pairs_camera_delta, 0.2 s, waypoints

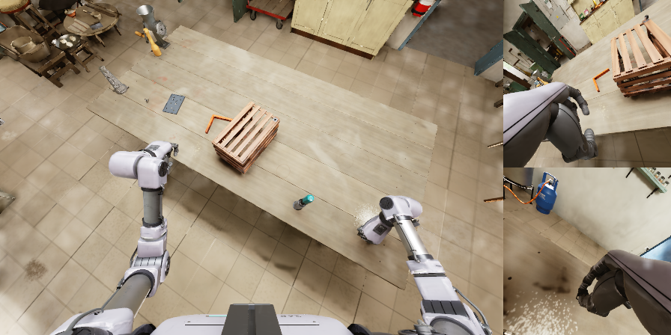R 506 302 755, 0 36 93, -58 76 -30, 0, tips 15 35 124, 21 54 125, 5 45 63, -12 43 56, -28 40 51. L -322 -32 688, -4 36 93, -11 93 -36, 13, tips 16 -26 108, 23 -66 110, 5 -44 74, -11 -40 66, -27 -38 59. Base. Head 0 69. Camera 869, 0 -36 -93

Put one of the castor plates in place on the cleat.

R: position x=-6 y=-11 z=-1 rotation rx=+0.5 ry=+1.5 rz=+1.9 thumb thumb_x=+2 thumb_y=+9 thumb_z=-3 index index_x=-1 index_y=-10 index_z=-4 middle middle_x=+0 middle_y=+0 middle_z=+0 ring ring_x=+0 ring_y=+0 ring_z=+0 little little_x=+0 little_y=+0 little_z=+0 | L: position x=+0 y=+0 z=+0 grip=+1 thumb thumb_x=+0 thumb_y=+1 thumb_z=+0 index index_x=+0 index_y=-1 index_z=-1 ring ring_x=+0 ring_y=+0 ring_z=+0 little little_x=+0 little_y=+0 little_z=+0 | base forward=+0 left=+0 turn_left=+0.0
